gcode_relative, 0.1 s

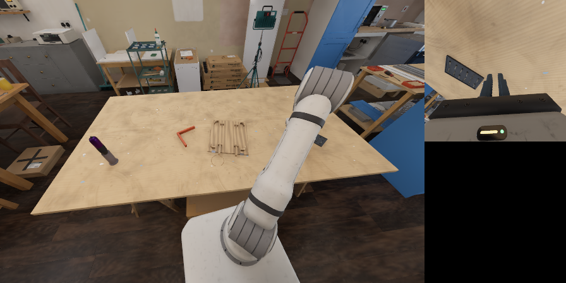R 475 -509 72, 10 -34 -94, 42 87 -27, 12. Base. Head -14 48. Camera 0 131 675, 65 -17 -74, -25 -97 0

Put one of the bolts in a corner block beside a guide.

G91 G1 X-1.7 Y-24.3 Z1.4 A-0.1 B-3.1 C-4.0 S11.8
